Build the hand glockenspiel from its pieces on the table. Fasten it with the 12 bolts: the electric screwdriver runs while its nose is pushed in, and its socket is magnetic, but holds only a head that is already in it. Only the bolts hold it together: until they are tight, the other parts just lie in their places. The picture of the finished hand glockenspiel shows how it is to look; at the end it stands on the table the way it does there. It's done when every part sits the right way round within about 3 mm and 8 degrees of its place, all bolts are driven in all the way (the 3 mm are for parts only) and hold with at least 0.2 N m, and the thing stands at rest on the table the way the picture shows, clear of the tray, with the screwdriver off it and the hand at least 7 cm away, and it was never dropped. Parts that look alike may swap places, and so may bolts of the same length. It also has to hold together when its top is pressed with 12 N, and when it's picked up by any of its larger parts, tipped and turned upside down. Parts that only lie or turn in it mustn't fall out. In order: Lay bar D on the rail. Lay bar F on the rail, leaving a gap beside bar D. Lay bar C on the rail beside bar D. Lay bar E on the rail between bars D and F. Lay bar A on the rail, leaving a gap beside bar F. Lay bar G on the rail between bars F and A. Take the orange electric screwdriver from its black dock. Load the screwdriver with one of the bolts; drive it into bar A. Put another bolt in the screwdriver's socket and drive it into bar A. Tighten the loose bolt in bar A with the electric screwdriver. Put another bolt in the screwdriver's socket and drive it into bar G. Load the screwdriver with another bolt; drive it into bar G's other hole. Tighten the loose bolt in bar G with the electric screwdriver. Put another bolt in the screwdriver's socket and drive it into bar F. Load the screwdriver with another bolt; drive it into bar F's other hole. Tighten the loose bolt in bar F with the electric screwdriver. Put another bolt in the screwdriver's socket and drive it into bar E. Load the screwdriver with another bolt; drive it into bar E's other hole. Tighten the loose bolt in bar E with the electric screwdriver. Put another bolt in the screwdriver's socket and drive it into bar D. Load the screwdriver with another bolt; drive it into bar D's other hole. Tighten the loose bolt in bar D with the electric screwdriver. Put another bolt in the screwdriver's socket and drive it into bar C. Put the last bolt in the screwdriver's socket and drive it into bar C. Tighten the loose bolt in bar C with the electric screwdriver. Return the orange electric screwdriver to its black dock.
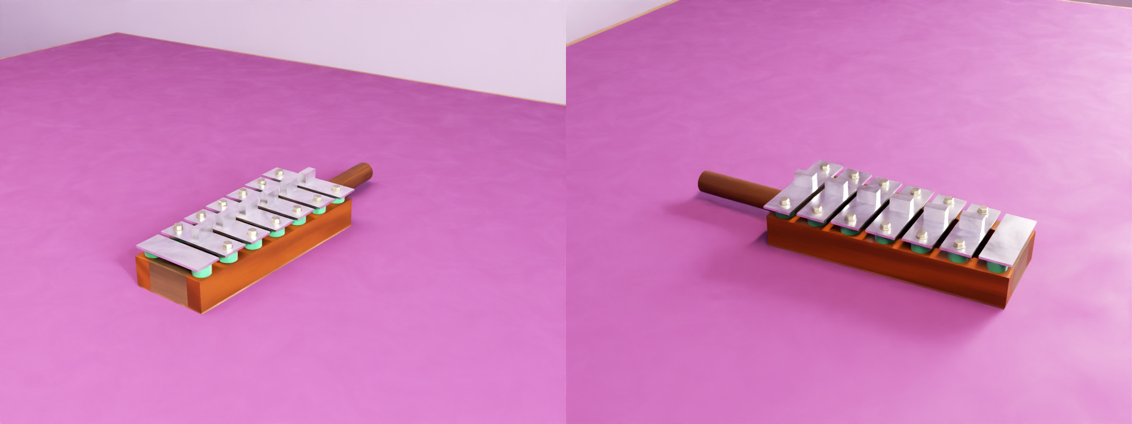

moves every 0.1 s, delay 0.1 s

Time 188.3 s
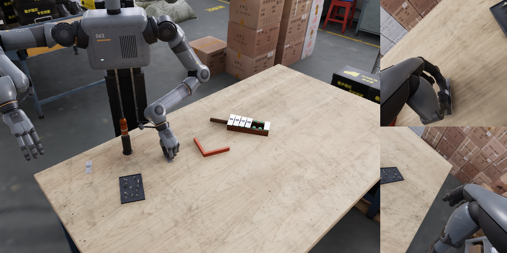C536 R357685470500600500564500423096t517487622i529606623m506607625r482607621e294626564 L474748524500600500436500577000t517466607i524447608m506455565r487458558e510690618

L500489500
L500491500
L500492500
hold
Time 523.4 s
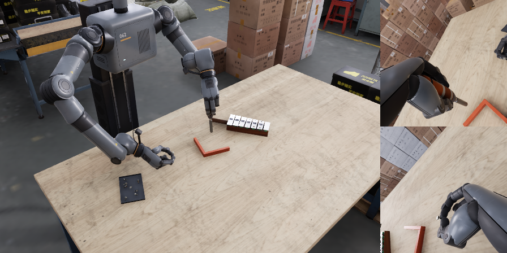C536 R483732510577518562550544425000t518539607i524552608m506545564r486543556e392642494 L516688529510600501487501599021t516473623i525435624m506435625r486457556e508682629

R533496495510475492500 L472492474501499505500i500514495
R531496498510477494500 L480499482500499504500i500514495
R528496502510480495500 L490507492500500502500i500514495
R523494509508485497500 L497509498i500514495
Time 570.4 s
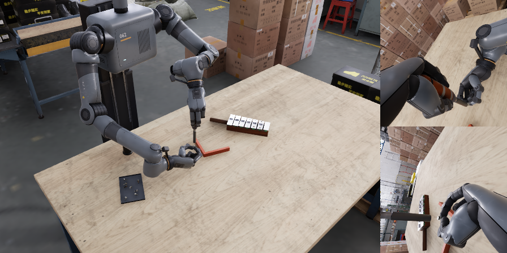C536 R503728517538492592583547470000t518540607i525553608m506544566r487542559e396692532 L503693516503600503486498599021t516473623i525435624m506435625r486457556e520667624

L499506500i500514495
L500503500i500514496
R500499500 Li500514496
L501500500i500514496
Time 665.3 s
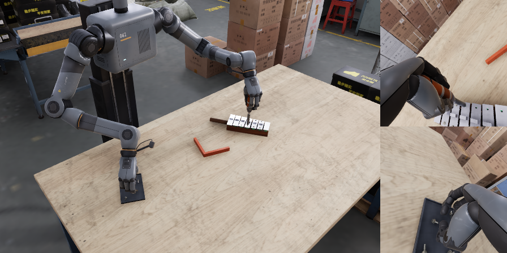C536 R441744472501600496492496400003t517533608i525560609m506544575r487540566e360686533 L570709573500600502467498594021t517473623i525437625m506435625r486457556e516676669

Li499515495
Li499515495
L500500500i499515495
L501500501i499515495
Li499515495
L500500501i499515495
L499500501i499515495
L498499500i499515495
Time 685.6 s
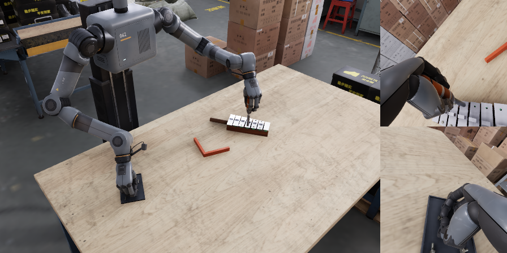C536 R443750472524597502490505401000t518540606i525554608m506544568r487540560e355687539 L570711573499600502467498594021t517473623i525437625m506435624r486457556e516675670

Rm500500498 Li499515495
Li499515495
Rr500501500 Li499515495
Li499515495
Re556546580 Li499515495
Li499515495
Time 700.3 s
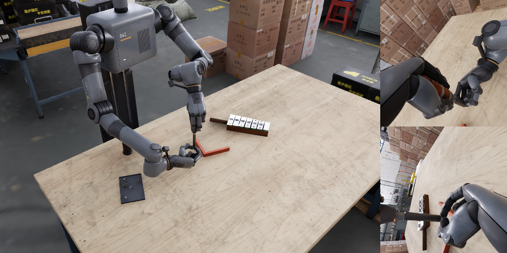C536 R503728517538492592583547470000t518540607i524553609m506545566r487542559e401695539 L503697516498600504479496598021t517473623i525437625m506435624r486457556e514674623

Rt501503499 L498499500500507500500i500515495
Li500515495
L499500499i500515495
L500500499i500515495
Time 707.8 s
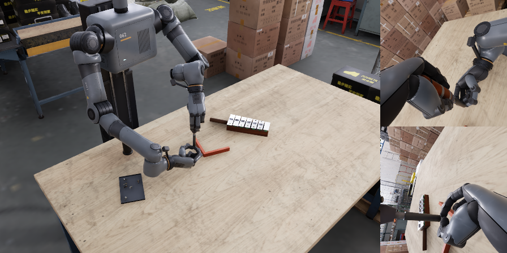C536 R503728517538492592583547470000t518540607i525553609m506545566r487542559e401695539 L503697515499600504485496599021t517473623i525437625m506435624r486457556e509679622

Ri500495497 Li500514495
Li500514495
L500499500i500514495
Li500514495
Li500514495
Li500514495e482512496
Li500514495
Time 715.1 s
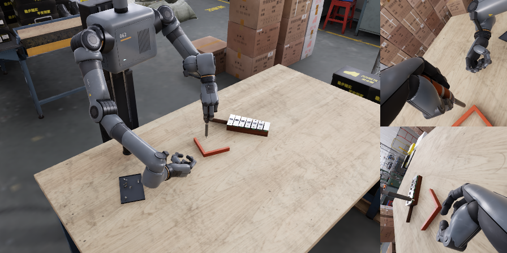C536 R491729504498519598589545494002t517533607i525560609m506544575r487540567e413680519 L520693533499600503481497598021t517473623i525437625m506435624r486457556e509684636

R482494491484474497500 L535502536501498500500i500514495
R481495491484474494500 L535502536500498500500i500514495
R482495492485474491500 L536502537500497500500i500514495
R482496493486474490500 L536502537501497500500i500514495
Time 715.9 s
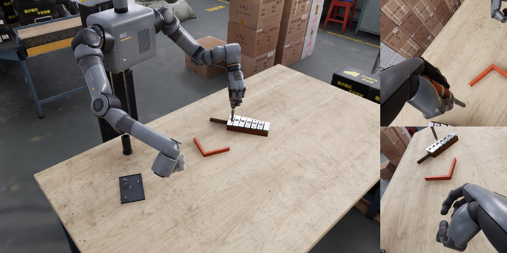C536 R472728494447564555584529547003t517533607i525560609m506544575r487540567e415672513 L552696565499600503473497596021t517473623i525437625m506435624r486457556e512682661

R478500493490475487500e475499490 L535502535500497500500i500514495
R478502493491475486500e472496488 L534503535501497500500i500514495
R478503493492475485500 L533503534501497500500t505468487i500514495
R477505493493475485500 L529504530i500514495
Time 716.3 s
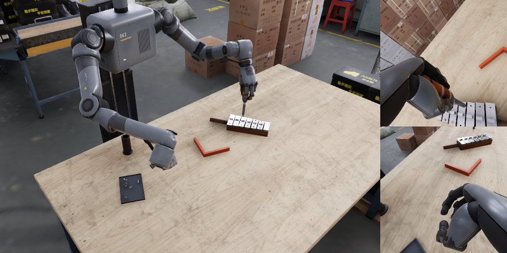C536 R463729490448582523566521573003t517533607i525560609m506544575r487540567e403672509 L568698580498600503469496595021t517473623i525437625m506435624r486457556e512680668

R477506493494475485500 L523507524500498499500i500514495
R477506492495475484500e473499497 L515510516i500514495
R477507491498474484500 L507512507t503468487i500514495
R476508491501474484500 L502510502i500514495
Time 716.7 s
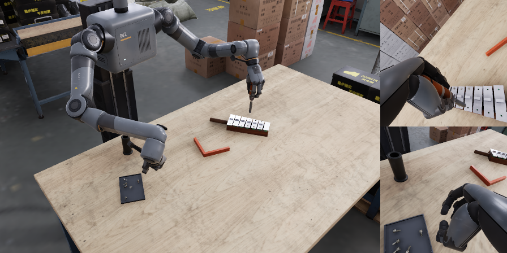C536 R454733486465594500537514592003t517533607i525560609m506544575r487540567e391672508 L575702588499600503467497594021t518473623i525437625m506435624r486457556e511679671

R476508490504475484500 Li500514495
R477508490505475485500e483494496 Li500514495
R478508490506476486500e487489493 L499499500i500514495
R481510491506479488500 Li500514495
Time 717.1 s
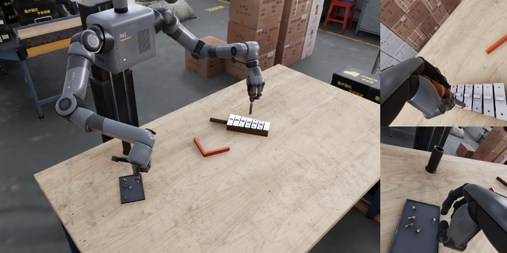C536 R444736481489599498502502600003t517533607i525560609m506544575r487540567e383669506 L575704588499600503467496594021t518473623i525437625m506435624r486457556e511680672

R486514492505484491500 Li500514495
R491517495504489494500 Li500514495
R496516498 Li500514495
R499512499 Li500514495
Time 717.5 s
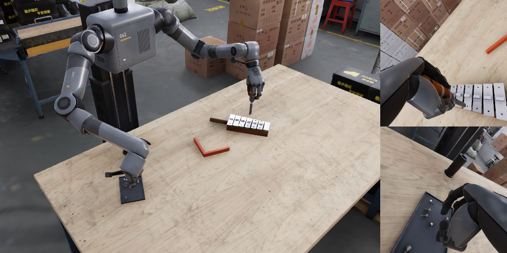C536 R440743479498600503485497599003t517533607i525560609m506544575r487540567e384670507 L575704588499600503467496594021t518473623i525437625m506435624r486457556e511680672

R500506500500500500500 Li500514495
R500501500 Li500514495
Li500514495
Lt503468487i500514495
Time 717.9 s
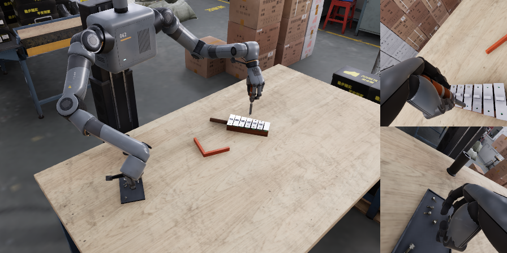C536 R440745479498600503485497599003t517533607i525560609m506544575r487540567e385670507 L575704588499600503467496594021t518473623i525437625m506435624r486457556e511680672

Li500514495
Li500514495
Li500514495
Li500514495
Li500514495
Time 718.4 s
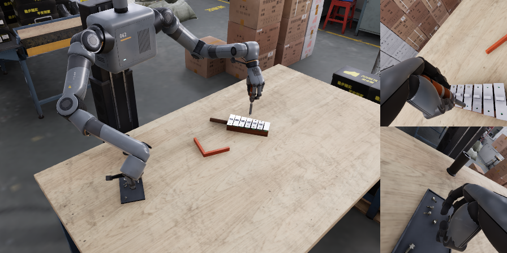C536 R440745479498600503485497599003t517533607i525560609m506544575r487540567e385670507 L575704588499600503467496594021t517473623i525437624m506435624r486457556e511680672

Lt503468487i500514495
Li500514495
Li500514495
Li500514495
Li500514495
Li500514495
Li500514495
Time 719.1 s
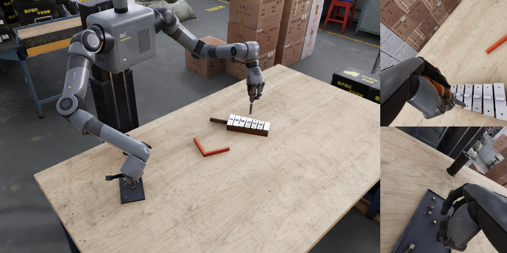C536 R440745479498600503485497599003t517533607i525560609m506544575r487540567e385670507 L575704588499600503467496594021t517473623i525437624m506435624r486457556e511680672

Li500514495
Li500514495
Li500514495
Li500514495
Li500514495
Li500514495
Li500514495
Li500514495
Li500514495
Li500514495
Li500514495
Lt503468487i500514495
Li500514495
Li500514495
Li500513495
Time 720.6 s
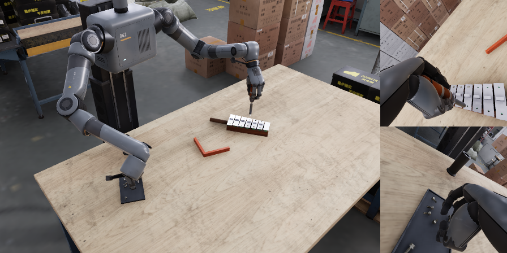C536 R440745479498600503485497599003t517533607i525560609m506544575r487540567e385670507 L575704588499600503467496594021t517473623i525437624m506435624r486457556e511680672

Li500513495
Li500513496
Li500514496
Li500514496
Li500514495
Li500514495
L500500500i500514495
L500502499499500500500i500513495
L500504499i500513495
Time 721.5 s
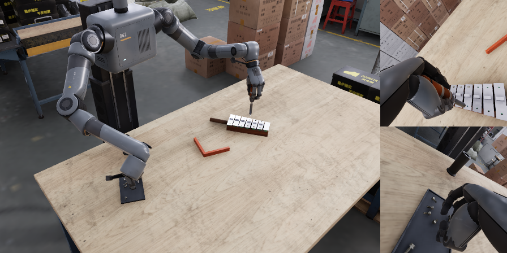C536 R440745479498600503485497599003t517533607i525560609m506544575r487540567e385670507 L575704588499600503467497594020t517473623i525437625m506434624r486457556e511680672

L499505500i500513496
L499505500i500514496
L500505500i500514496
L500505500i500514495
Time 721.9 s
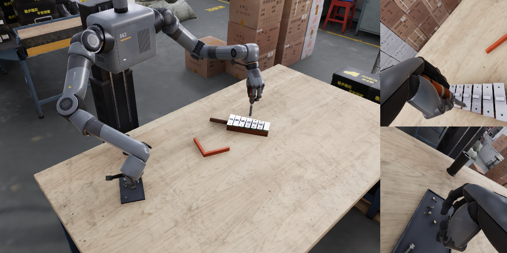C536 R440745479498600503485497599003t517533607i525560609m506544575r487540567e385670507 L575707587499600503467497594021t517473623i525437625m506434624r486457556e510680672

L499504500i500514495
L499502500i500514495
L500501500i500513495
Li500513495
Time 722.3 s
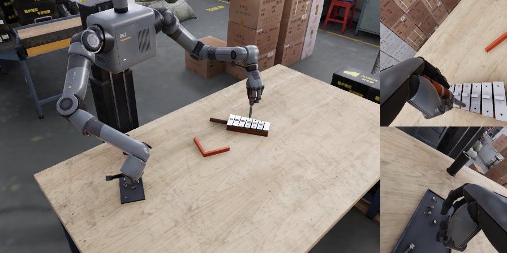C536 R440745479498600503485497599003t517533607i525560609m506544575r487540567e385670507 L575709587499600503467497594020t516473623i525437625m506434624r486457556e509681672

L500500500i500513496
Li500513496
Li500514496
Li500514496
L500500500i500514495
Li500514495
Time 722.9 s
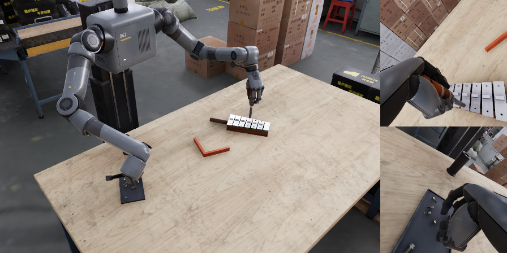C536 R440745479498600503485497599003t517533607i525560609m506544575r487540567e385670507 L575709587499600503467497594021t516473623i525437625m506434624r486457556e509681672

L500500501i500514495
Li500513495
L499499501i500513495
Li500513496
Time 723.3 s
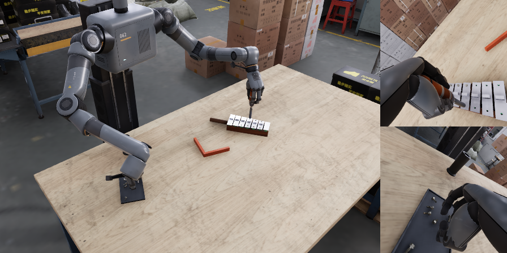C536 R440745479498600503485497599003t517533607i525560609m506544575r487540567e385670507 L575710588499600502467497594021t516473623i525437624m506434624r486457556e509681672

L499500500i500513496
L499500499i500514496
L500500498i500514496
Li500514496
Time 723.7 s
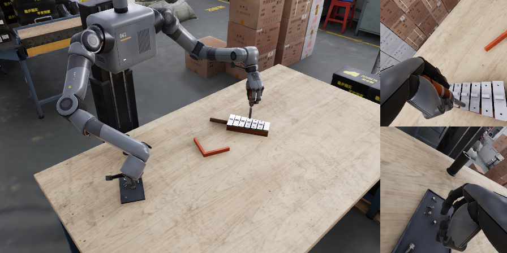C536 R440745479498600503485497599003t517533607i525560609m506544575r487540567e385670507 L575710587499600503467497594021t516473623i525437625m506434624r486457556e509681671

L501500500i500514495
L501500501i500514495
L500499502i500514495
L499499502i500513495
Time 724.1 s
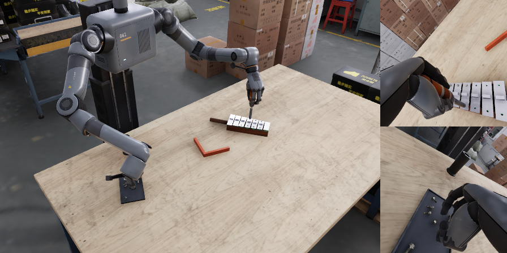C536 R440745479498600503485497599003t517533607i525560609m506544575r487540567e385670507 L575710587499600503467497594020t516473623i525437625m506434624r486457556e509681672

Li500513495
L499499499i500513495
L500500499i500514496
Li500513496
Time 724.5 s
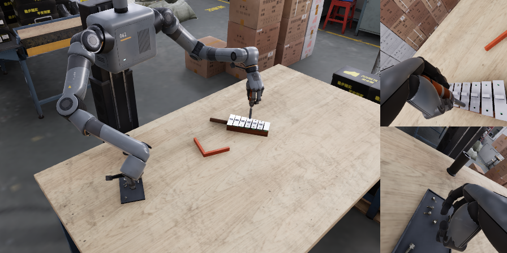C536 R440745479498600503485497599003t517533607i525560609m506544575r487540567e385670507 L575710587499600502467497594021t516473623i525437624m506434624r486457556e509681672

Li500514496
L500500500i500514495
Li500514495
Li500514495
L499500500i500513496
Li500513496
Li500513496
Lt504468487i500514495
L500499500i500514495
L501499500i500514495
L501499501i500513496
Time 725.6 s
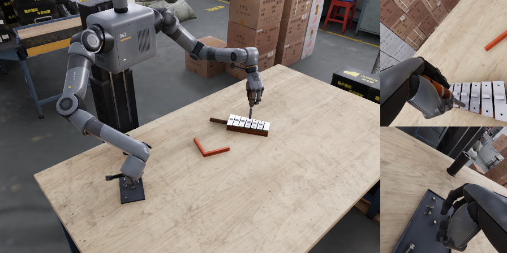C536 R440745479498600503485497599003t517533607i525560609m506544575r487540567e385670507 L575711587499600503467497594020t517473623i525437625m506434624r486457556e509681671

Li500513496
L499499501i500513496
Li500514495
L499500500i500514495
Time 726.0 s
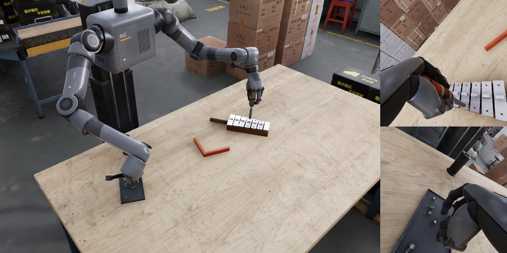C536 R440745479498600503485497599003t517533607i525560609m506544575r487540567e385670507 L575710587499600502467497594021t517473623i525437625m506434624r486457556e509681672

L499500499i500514495
L500500499i500513496
Li500513496
L500499500i500513495
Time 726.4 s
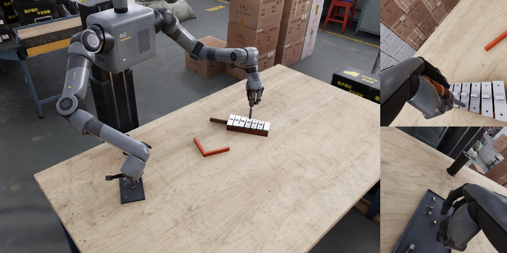C536 R440745479498600503485497599003t517533607i525560609m506544575r487540567e385670507 L575711587499600503467497594021t517473623i525437625m506434624r486457556e509681671

L500499501i500514495
Li500514495
Li500513496
Li500513496
Li500514496
Li500514496
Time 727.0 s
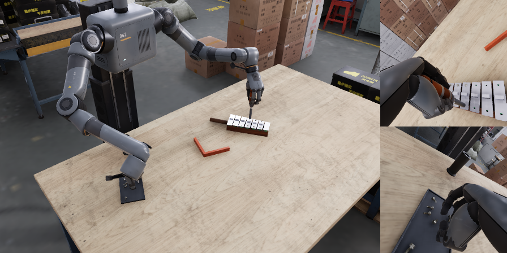C536 R440745479498600503485497599003t517533607i525560609m506544575r487540567e385670507 L575710587499600502467497594021t517473623i525437625m506434624r486457556e509681672

Li500514495
Li500514495e513479519
Lt505468487i500514495
Li500513495
Li500514495
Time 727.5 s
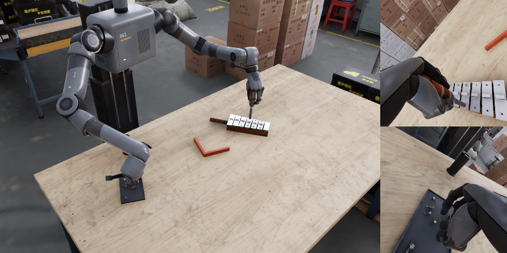C536 R440745479498600503485497599003t517533607i525560609m506544575r487540567e385670507 L575710587499600502467497594021t517473623i525437625m506435624r486457556e512676676

Li500514495
R499500500 Li500514495
Lt503468487i500514495
Li500514495
Li500514495
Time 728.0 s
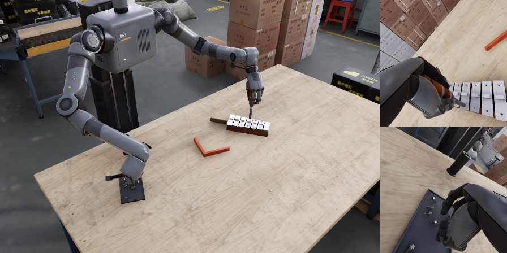C536 R440745479498600503485497599003t517533607i525560609m506544575r487540567e385670507 L575711587499600503467497594020t517473623i525437624m506435624r486457556e512676676

Li500514495
Li500514495
Li500514495
Li500514495
Li500514496
Li500514496
Li500514495
Li500514495
Li500514495
Li500514495
Li500514495
Li500514495
Li500514495
Li500514495
Li500514495
L500500500i500514495
L500501500i500514495
L500502500i500514495
L500504500i500514495
L500505500i500513495
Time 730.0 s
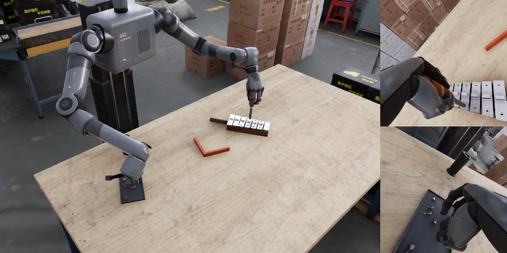C536 R440745479498600503485497599003t517533607i525560609m506544575r487540567e385670507 L575711587499600502467497594020t517473623i525437624m506435624r486457556e512676676

L500505501i500513495
L500505501i500513496
L500505500i500514496
L500505500i500514496
